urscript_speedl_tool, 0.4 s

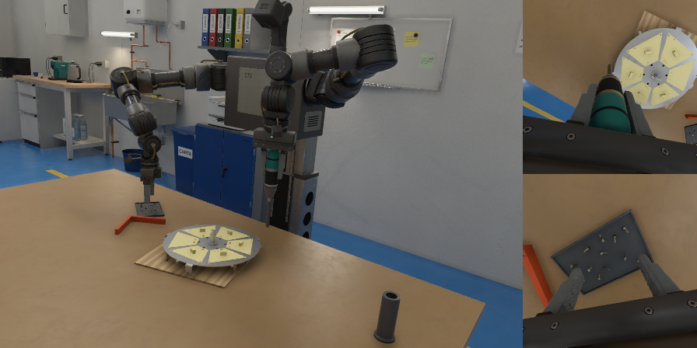R -390 539 1534, 0 100 0, -8 0 100, 78. L 52 306 1129, 0 100 0, -97 0 23, 36. Base. Camera 1353, 2 26 96, 100 -7 0

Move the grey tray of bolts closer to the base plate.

speedl(in_tool([0.000, 0.014, -0.011, 0.02, -0.01, -1.52]), a=5) # right
rq_move(93) # right
speedl(in_tool([0.000, 0.000, 0.000, 0.00, 0.00, 0.00]), a=5) # left
rq_move(255) # left
set_base([0.000, 0.000, 0.000])
